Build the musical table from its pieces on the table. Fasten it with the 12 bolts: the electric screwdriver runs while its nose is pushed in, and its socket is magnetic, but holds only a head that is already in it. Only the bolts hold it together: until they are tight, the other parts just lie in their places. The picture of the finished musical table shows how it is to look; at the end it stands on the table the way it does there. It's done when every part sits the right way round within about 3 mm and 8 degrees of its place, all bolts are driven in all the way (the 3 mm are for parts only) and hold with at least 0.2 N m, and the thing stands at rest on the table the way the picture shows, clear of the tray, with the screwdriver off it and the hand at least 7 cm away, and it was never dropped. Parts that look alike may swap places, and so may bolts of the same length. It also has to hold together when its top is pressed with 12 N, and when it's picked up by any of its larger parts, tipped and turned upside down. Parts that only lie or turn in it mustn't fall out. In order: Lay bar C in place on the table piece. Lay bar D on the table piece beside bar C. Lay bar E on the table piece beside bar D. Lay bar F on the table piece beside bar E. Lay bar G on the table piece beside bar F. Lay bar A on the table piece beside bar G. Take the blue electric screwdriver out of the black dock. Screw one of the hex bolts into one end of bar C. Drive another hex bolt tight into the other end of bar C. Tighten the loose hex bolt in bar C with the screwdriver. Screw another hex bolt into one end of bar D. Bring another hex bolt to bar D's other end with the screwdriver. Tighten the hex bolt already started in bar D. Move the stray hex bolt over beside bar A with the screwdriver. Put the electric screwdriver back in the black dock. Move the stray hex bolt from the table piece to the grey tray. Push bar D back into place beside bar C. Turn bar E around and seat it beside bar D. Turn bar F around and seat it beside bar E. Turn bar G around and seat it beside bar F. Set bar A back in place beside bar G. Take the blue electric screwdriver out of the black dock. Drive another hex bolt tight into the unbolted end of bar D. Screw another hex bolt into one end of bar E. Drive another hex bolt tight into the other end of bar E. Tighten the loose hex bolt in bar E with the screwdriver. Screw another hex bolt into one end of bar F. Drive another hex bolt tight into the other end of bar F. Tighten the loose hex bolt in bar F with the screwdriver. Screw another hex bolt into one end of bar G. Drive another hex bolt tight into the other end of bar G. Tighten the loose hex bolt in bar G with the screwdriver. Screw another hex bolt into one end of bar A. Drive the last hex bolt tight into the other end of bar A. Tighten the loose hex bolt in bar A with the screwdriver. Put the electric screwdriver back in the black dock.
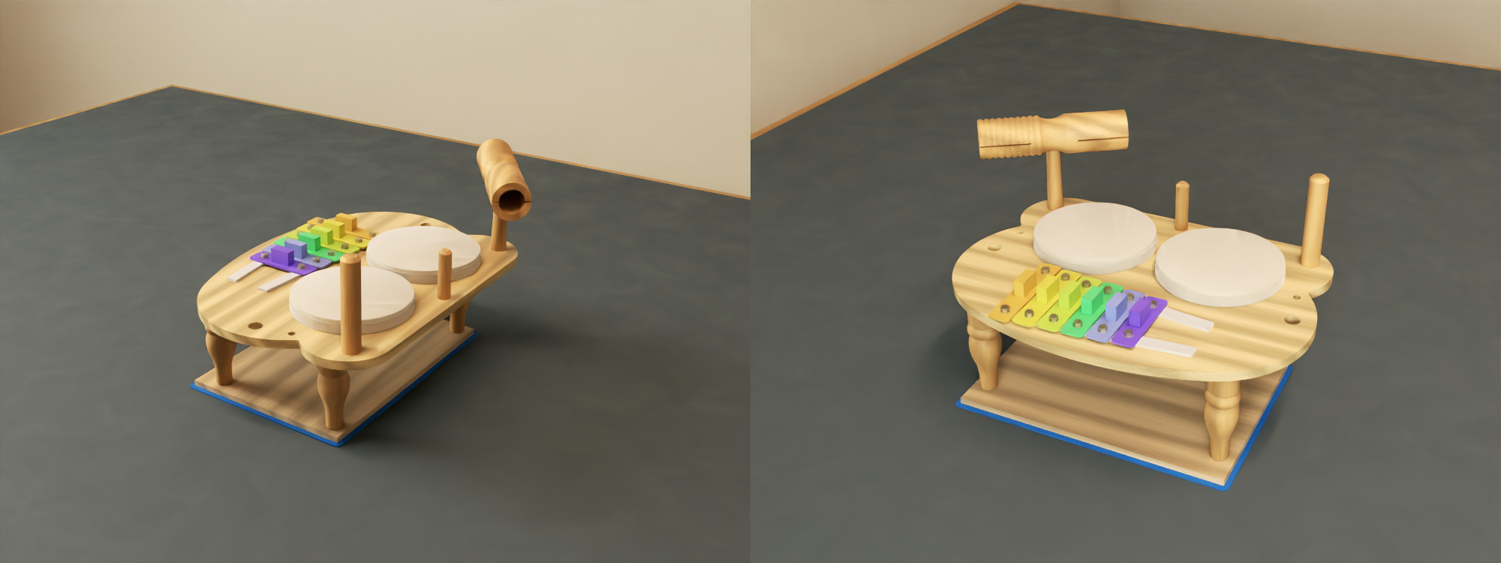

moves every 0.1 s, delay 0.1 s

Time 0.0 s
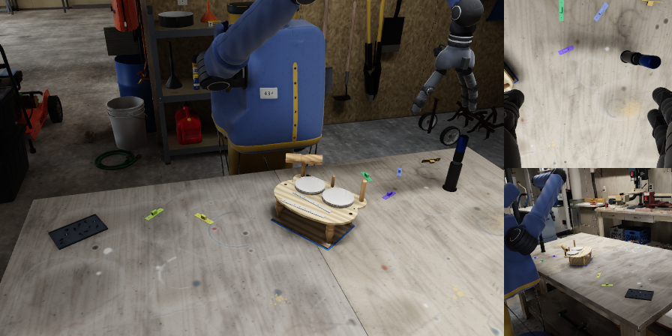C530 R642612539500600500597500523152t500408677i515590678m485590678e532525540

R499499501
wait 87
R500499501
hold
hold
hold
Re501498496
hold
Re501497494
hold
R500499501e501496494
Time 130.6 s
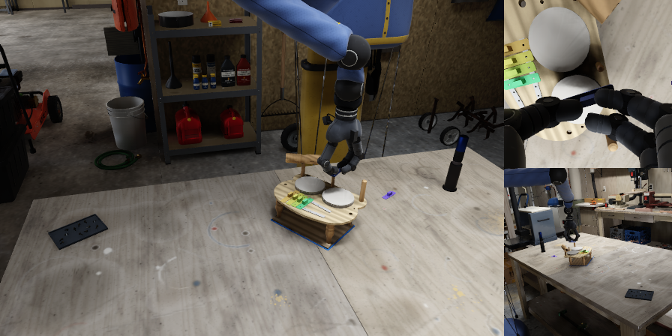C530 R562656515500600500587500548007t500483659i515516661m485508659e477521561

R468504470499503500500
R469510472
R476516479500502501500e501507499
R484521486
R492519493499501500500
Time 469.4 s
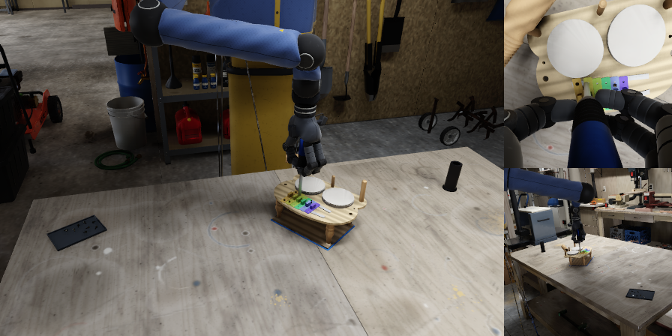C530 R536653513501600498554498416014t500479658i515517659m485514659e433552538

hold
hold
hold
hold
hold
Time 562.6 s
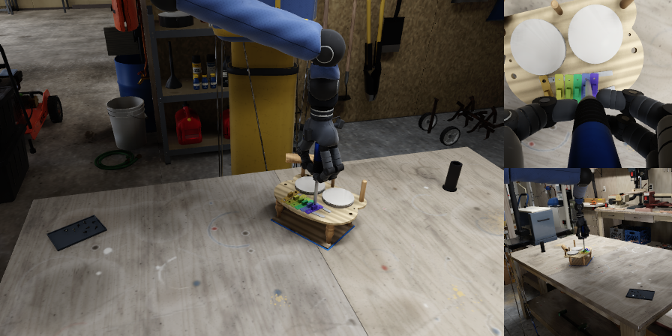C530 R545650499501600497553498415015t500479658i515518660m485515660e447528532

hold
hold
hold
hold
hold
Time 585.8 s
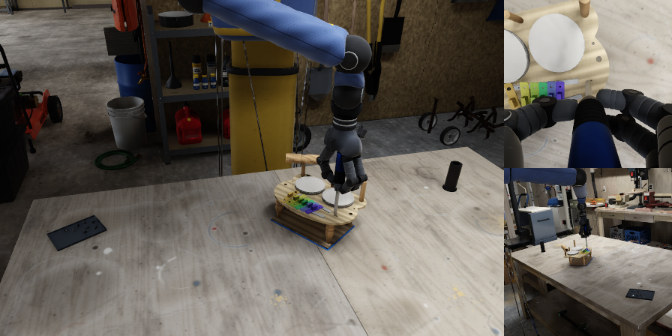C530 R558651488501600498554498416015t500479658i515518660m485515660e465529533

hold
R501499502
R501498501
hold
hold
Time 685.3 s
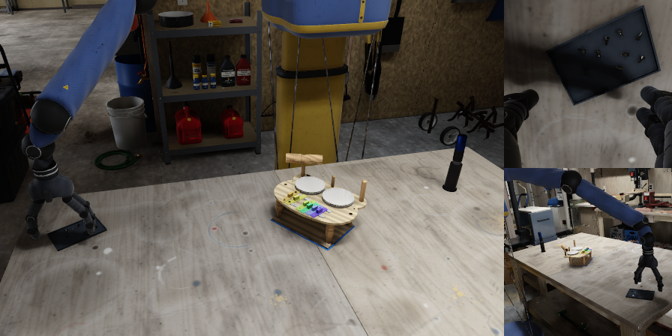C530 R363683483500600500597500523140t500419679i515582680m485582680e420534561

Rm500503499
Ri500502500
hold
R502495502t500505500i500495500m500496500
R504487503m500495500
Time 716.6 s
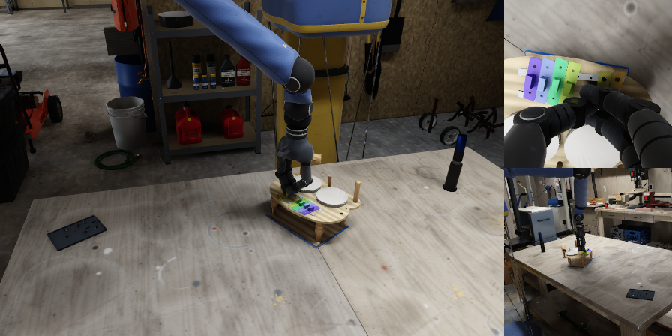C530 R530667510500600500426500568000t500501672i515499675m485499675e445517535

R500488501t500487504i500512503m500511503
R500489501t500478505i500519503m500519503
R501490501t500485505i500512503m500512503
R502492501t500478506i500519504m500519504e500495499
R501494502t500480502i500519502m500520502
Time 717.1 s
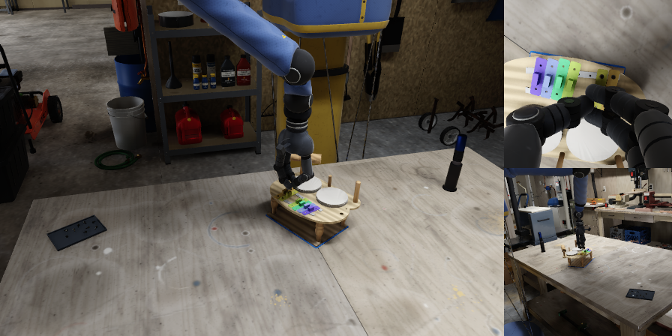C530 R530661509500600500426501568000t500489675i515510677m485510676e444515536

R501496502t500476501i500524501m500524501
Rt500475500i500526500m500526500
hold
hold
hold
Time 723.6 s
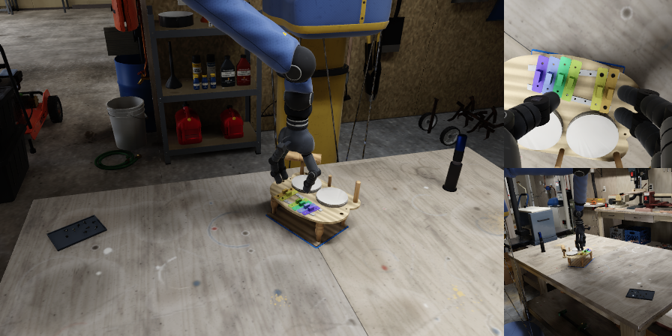C530 R530660509500600500424500565070t500453677i515546678m485545678e444513536

R496500501500480500500
R496500500500477500500
R497501500500475500500e502495498
R497501500500474500500
R497500500500475500500
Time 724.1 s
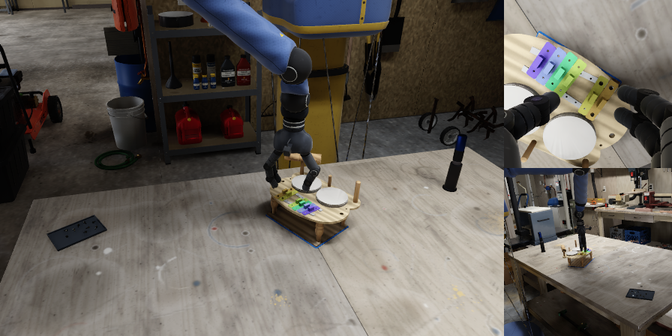C530 R528662509500600500405500531070t500453677i515546678m485545678e444511536

R497500500499475500500e495505504
R497500501499474500500e494510506
R496501502500474501500
R497501501500475500500
R497502501500474500500
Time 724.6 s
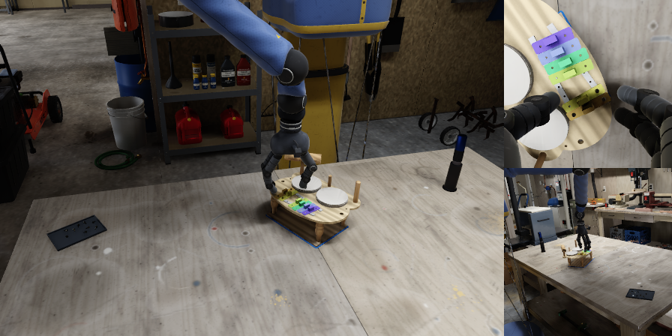C530 R525662509500600500402500482070t500453677i515546678m485545678e442512537

R497500501500475500500
R497500501500478500500
R497500501500481500500
R498500500500486500500
R498500500500490500500
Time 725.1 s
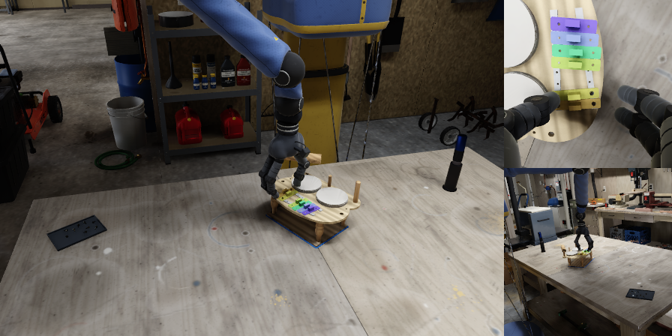C530 R523664509500600500419500441070t500453677i515546678m485545678e442511537

R499499501500494500500
hold
hold
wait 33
R501499501
R501500501
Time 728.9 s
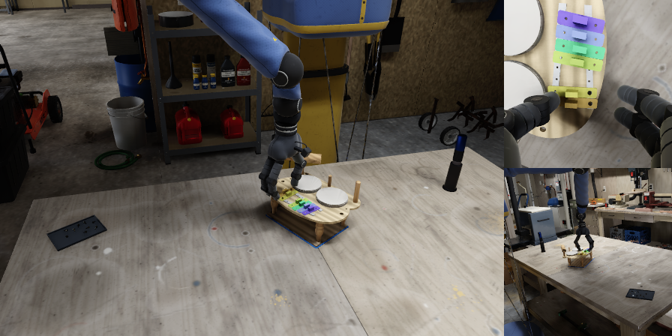C530 R523664509500600500425500434070t500453677i515546678m485545678e442510537

R501502501e503500498
R501503500
R501503500
R501503501
R501503501
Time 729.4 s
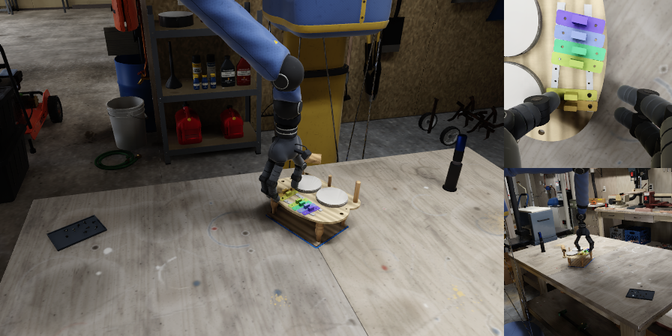C530 R523666508500600501425500433070t500453677i515546678m485545678e443510536

R501503501
R501504502
R501504502
R500503502
R500501502
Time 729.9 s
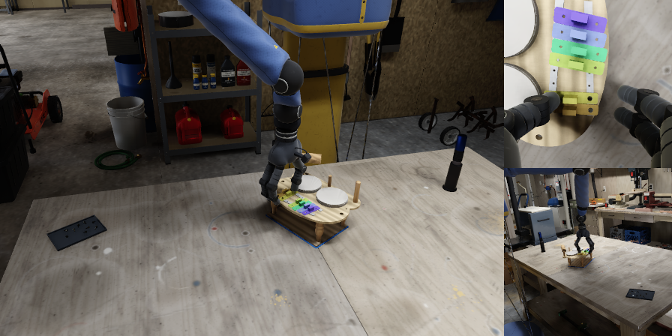C530 R523669508500600500425500434070t500453677i515546678m485545678e444512535

R500500502
R501500501
R501501501
hold
R501498501t500499500
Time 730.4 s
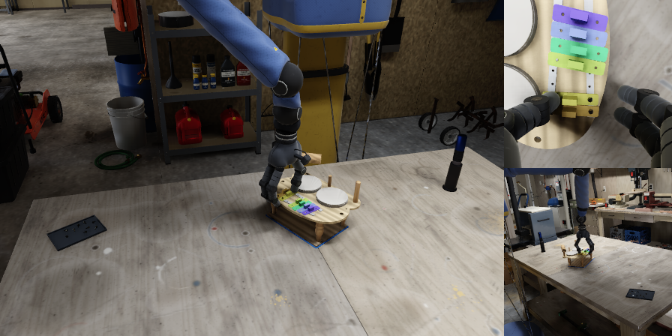C530 R523670508500600500425501433069t500454677i515546678m485545678e444513535

R501497501
hold
hold
hold
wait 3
R501500501
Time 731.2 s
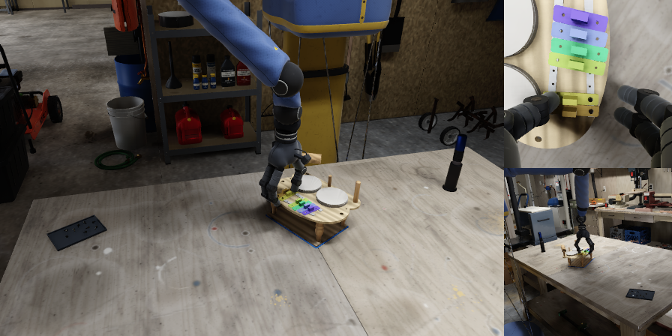C530 R523670508500600500425500434070t500453677i515546678m485545678e444513535

R501502501
R500504501
R500505501
hold
hold
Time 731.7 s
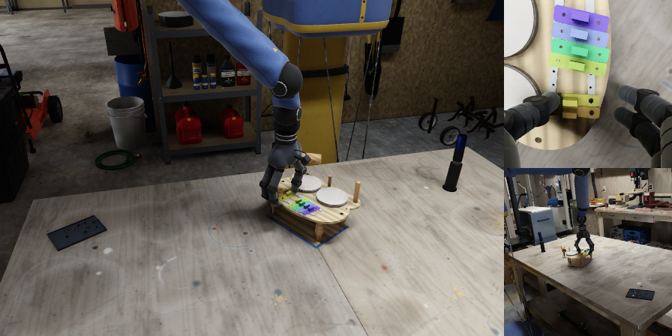C530 R523670509501600501425502433070t500453676i515546678m485545678e444513535

R500503501
R500503501
R500503501498500502500
R500504501
hold
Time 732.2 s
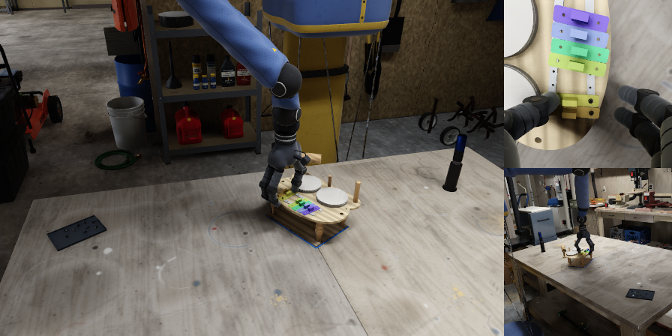C530 R523670508502600501426502433070t500453676i515546678m485545678e444513536

Rt500500501
hold
hold
hold
Rt500500501
Re488530513
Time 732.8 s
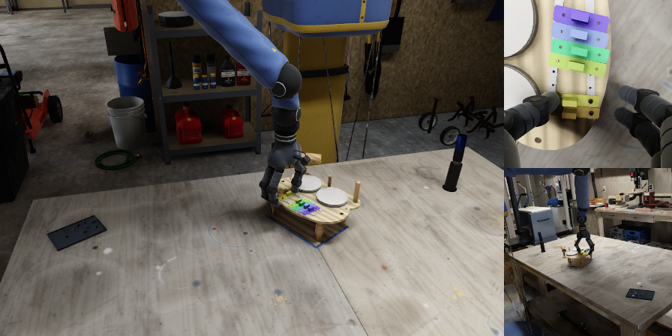C530 R523670508502600502426503433070t500453676i515546678m485545678e444513536

hold
hold
hold
hold
hold
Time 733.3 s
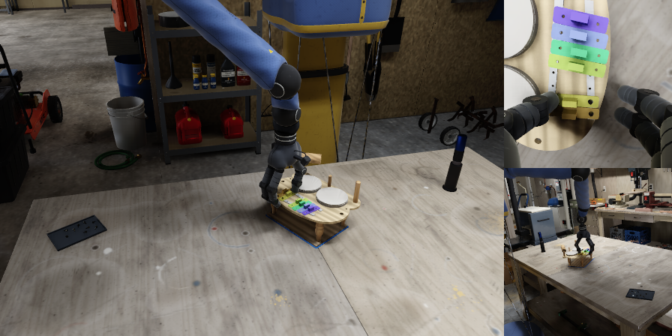C530 R523670508502600502425503433071t500452677i515546678m485545678e440520539

hold
Rt500501501
hold
hold
R500503502t500502500
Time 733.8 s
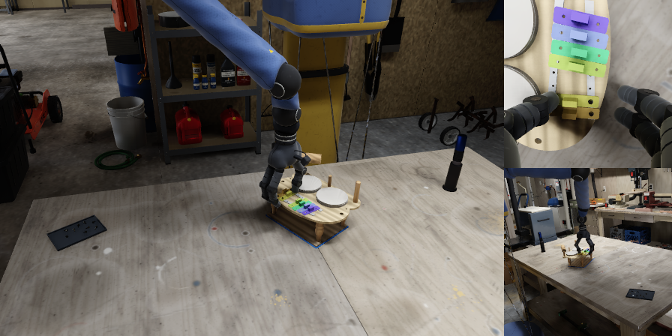C530 R523670508502600501425502433071t500452677i515546678m485545678e440520539

R500504501
hold
Rt500501500
hold
R500503502
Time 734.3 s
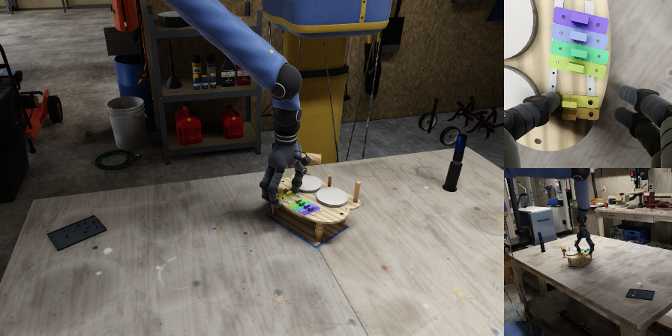C530 R523671508502600501426502433070t500453676i515546678m485545678e440520539

hold
hold
hold
Rt500500501e496516506
hold
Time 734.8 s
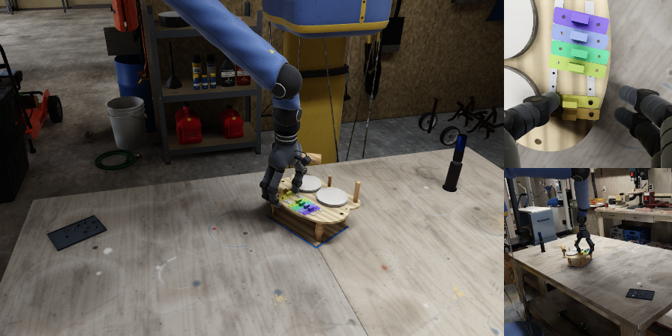C530 R523671508502600501425502433070t500453676i515546678m485545678e441520539

hold
hold
hold
hold
hold
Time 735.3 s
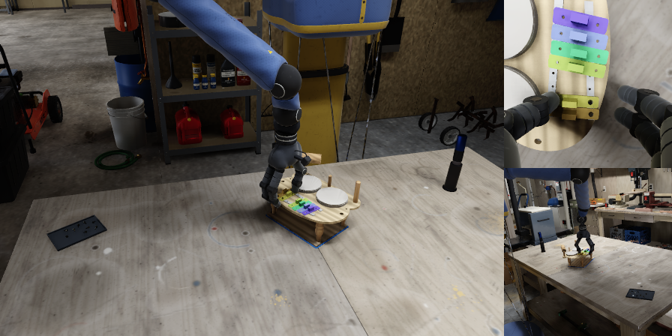C530 R523670508502600501425502433070t500453677i515546678m485545678e439523541

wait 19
Rt500501500
hold
hold
hold
hold
hold
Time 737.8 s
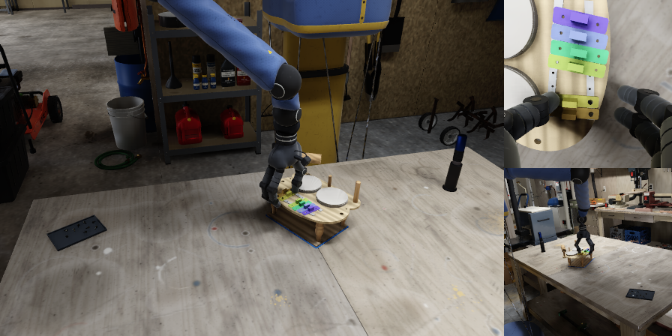C530 R523671508502600501425502433070t500453676i515546678m485545678e439523541

hold
R500502502
R501501502
R501500501
R501498501
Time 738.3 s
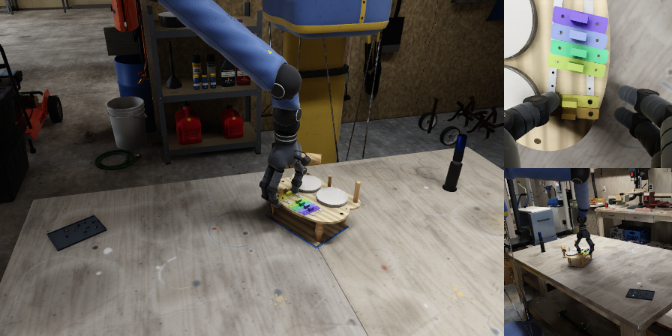C530 R523670508501600501425502433070t500453676i515546678m485545678e439523541

R501497502t500499500
R501494503t500499500
R501490502
R500486502
R500484502
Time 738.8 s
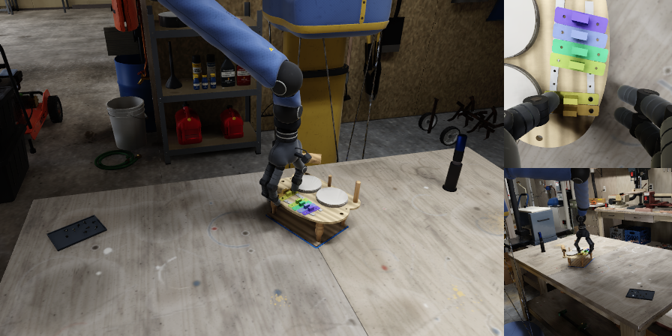C530 R523668508500600500425500433070t500453677i515546678m485545678e438522541

R501483501
R501486500
R500489500
R500493501
hold
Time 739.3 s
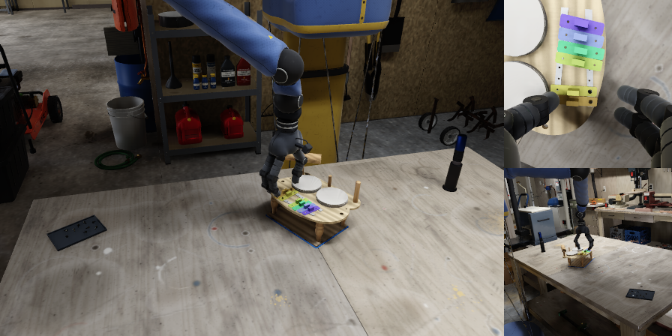C530 R523661508500600500425500433070t500453677i515546678m485545678e436519542

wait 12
Rt500497501i500503501m500503501
Rt500486504i500515503m500515503
Rt500473504i500528503m500525503
Rt500464500i500538499m500537499
Rt500470497i500527498m500527498
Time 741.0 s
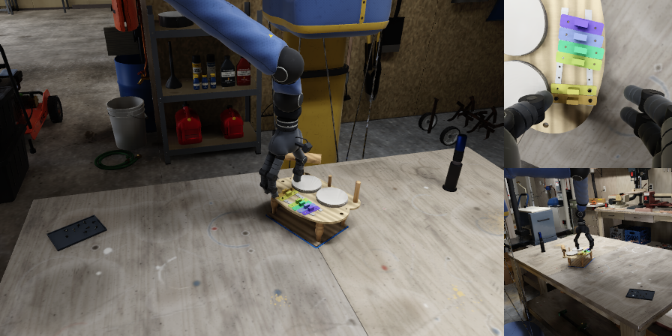C530 R523661508500600500425500433098t500439680i515560682m485559681e436518542

Rt500483496i500518496m500520496
Rt500492497m500509498
hold
hold
hold
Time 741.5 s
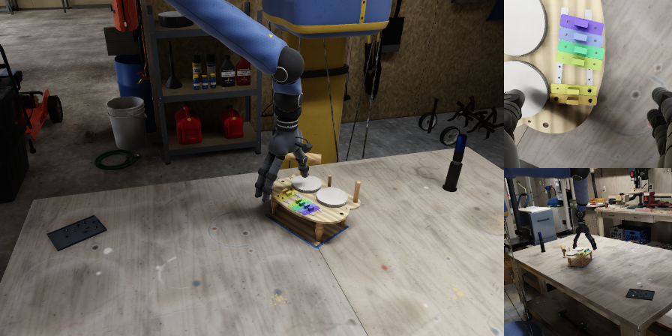C530 R523661508500600500425500433152t500408677i515590678m485590678e436518542

Rt500504500i500497500m500497500
R504500500500505500500t500512500i500489500m500489500
R509502499500511500500t500513500i500488500m500488500
R512503498500516500500t500511500i500489500m500489500
R513503498500520500500t500508500i500489500m500489500
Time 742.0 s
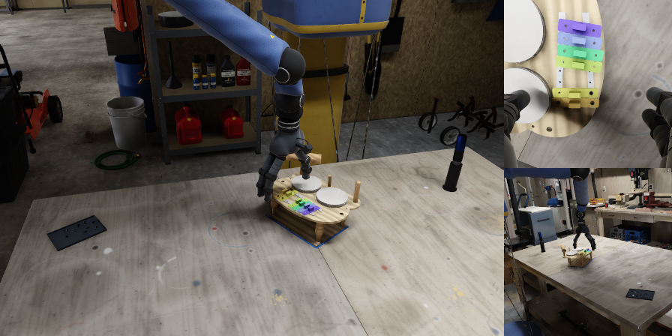C530 R525662508500600500418500442137t500420677i515579678m485579679e439520541

R514504498500521500500t500506500i500489500m500489500
R513503498500519500500t500505500i500489500m500489500
R511503498499515500500t500506500i500489500m500489500e510505494
R510503499499511500500t500507500i500489500m500489500
R507501500500506500500t500508500i500488500m500489500
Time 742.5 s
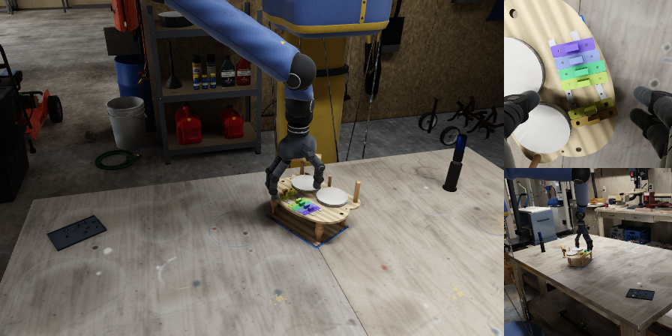C530 R531664506500600500404500471113t500429677i515564678m485564678e443523538

R503499501t500509500i500488500m500489500
R501499501t500509500i500488498m500489499
Rt500509500i500488492m500489494
Rt500509500i500488487m500488489
Rt500509500i500488485m500487484
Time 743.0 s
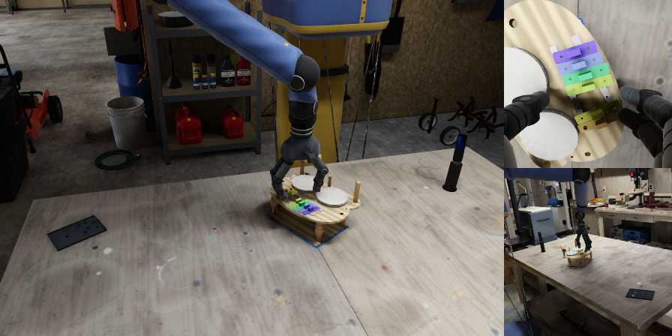C530 R533665506500600500403500476082t500442677i515545676m485547677e444524537

Rt500510496i500489489m500489487
Rt500512490i500490495m500490493
Rt500512485i500491498m500490497
Rt500512486i500494500m500494500
Rt500510491i500495500m500495500
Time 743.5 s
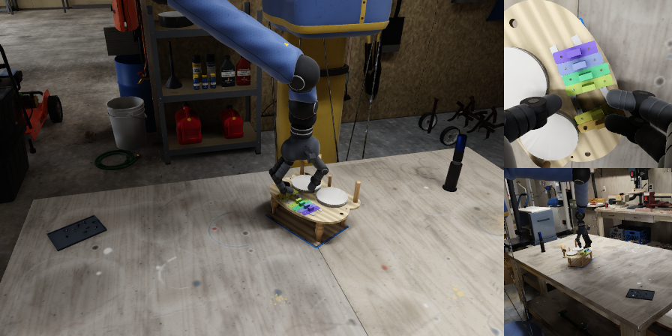C530 R533665506500600500403500476046t500459668i515528660m485529660e444524537

Rt500508496i500496500m500496500
Rt500506499
Rt500505500i500499500
Rt500506500
Rt500503499i500498499m500499499
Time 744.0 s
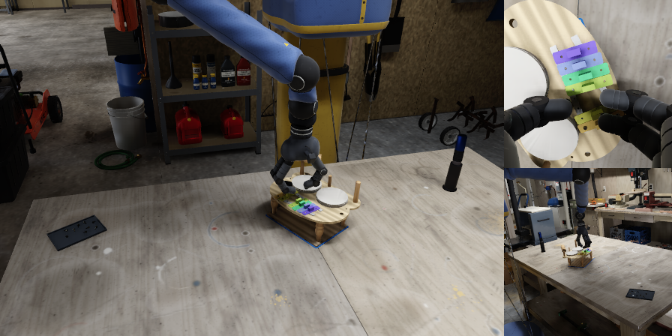C530 R533665506500600500403500476027t500473658i515522660m485522660e444524537

Rt500505498i500496498m500496498
Rt500507497i500494497m500494497
hold
Rt500498502i500503502m500503502
Rt500496503
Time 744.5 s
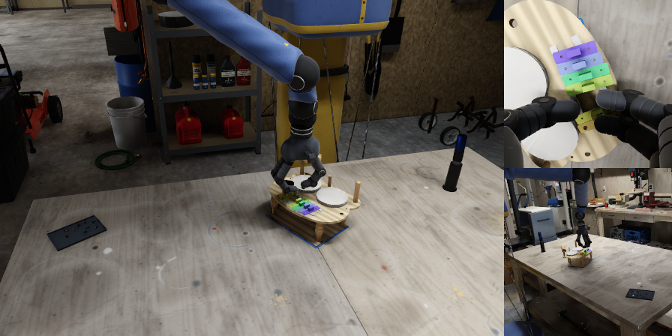C530 R533665506500600500403501476014t500481656i515517658m485517657e444524537

hold
hold
Ri500501500
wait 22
R501505500
R500512498
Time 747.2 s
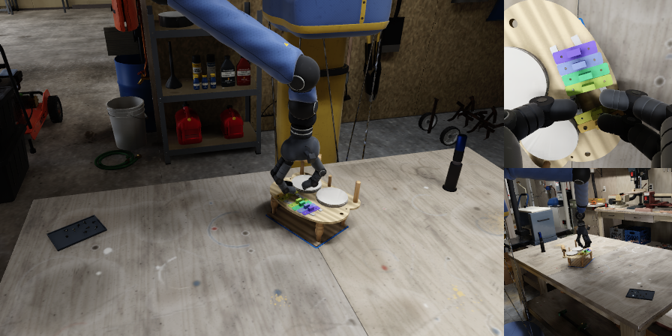C530 R533665506500600500403501476023t500477659i515522660m485522660e444524537

R500515498
R501513499
R501510500499500501500
R501506501
R500503501
